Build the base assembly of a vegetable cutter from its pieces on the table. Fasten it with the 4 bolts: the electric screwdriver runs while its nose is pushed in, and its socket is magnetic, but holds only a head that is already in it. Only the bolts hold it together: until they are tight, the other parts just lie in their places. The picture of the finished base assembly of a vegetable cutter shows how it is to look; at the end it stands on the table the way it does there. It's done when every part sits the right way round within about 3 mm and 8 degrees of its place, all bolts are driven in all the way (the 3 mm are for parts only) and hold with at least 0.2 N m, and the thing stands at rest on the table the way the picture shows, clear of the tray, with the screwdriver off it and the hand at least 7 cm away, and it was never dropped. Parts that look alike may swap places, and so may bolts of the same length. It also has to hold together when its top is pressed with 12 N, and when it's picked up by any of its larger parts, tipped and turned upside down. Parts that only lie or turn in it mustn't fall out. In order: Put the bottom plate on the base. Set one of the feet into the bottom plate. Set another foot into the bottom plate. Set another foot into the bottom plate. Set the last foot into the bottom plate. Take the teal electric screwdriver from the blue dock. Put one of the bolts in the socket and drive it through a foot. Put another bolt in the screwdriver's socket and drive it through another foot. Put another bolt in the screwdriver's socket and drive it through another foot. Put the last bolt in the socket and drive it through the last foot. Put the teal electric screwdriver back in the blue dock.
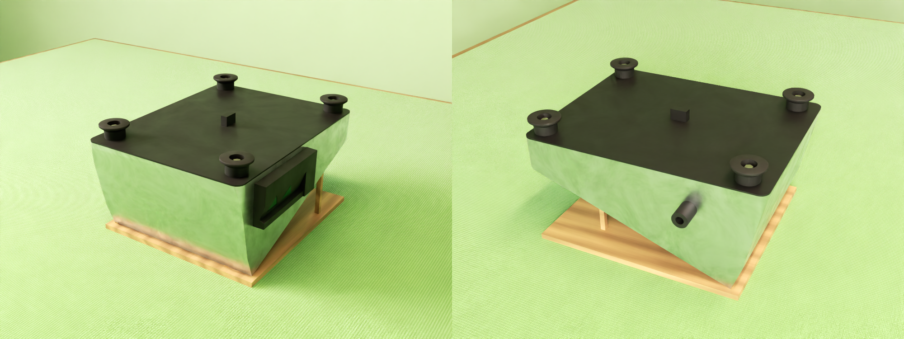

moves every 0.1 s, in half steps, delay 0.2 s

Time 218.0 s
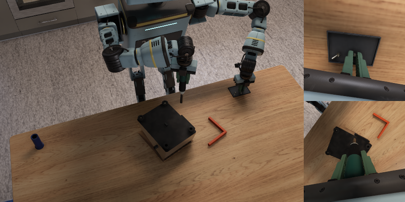C551 R536787508500600500598500478033e461751511 L629882571500600500598500519009e645781631

R520490502 L498500504500500500508
R510494500 L497500502
hold
R500498500
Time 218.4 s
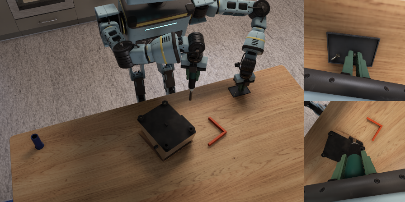C551 R545785509501600500598499478033e470749514 L629882572500600500598500519009e645781632

hold
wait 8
L500488500
L500474497500498500503
L501468492500494500500
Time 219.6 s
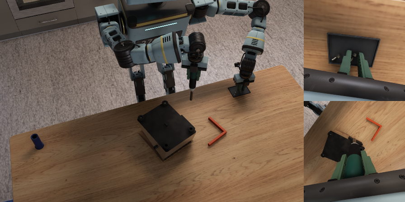C551 R545785509501600500598499478033e471749515 L629882572500600500598500519016e645781632

L502466486500490500496
L502472486500490500500
L500480490500492500500
L499486493
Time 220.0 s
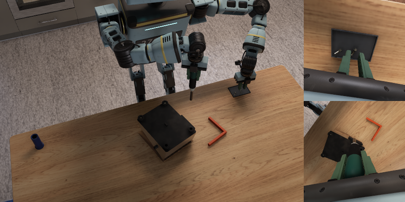C551 R545785509501600500598499478033e471749515 L629876571500600500597500524014e645780634

L501490494500498500500
L500496497500498500500
hold
hold
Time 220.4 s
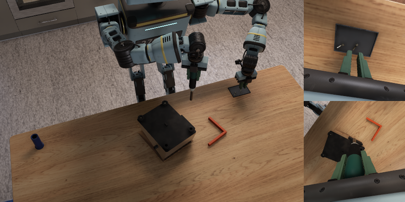C551 R545785509501600500598499478033e471749515 L629872569500600500596500528014e645779634

L500500500
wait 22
L500502500
L500518500500506500500
L500534500500514500500
L497538500500514500500
L498532501500508500500
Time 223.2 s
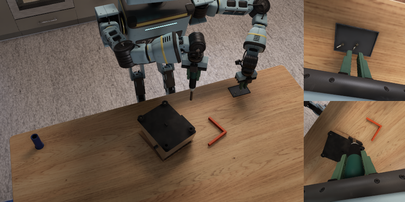C551 R545785509501600500598499478033e471749515 L629875568500600500597500525014e645780632

L498524501500504500500
L500520500
L500514500
L500510500
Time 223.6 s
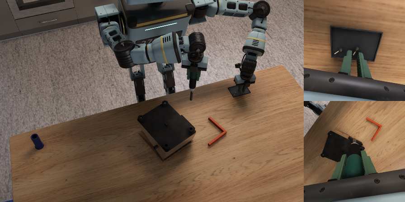C551 R545785509501600500598499478033e471749515 L629881569500600501598500519014e645782630

L500506500
hold
hold
hold
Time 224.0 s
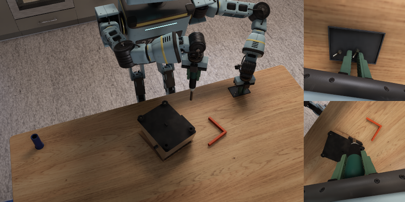C551 R545785509501600500598499478033e471749515 L629883568500600500598500519014e645783629

hold
hold
L500500500500502500486
hold
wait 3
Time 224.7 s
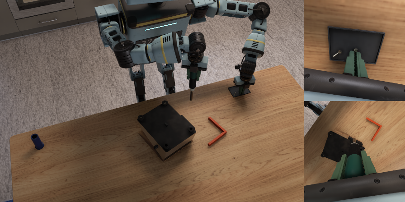C551 R545785509501600500598499478033e471749515 L629883568500600500598500518003e645783629

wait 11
L500492500500498500500
L496470498498496501500
L483452488496490508500
L454450470495474522500
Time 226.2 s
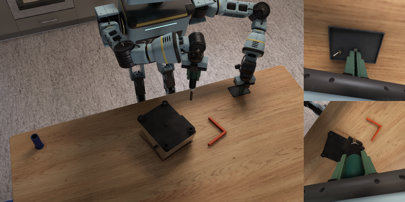C551 R545785509501600500598499478033e471749515 L629882568500600500598500519003e645783629

L429454452496460534500e502490483
Re498494501 L414458440497454541500
L411458436498450545500
L410458438503450549500
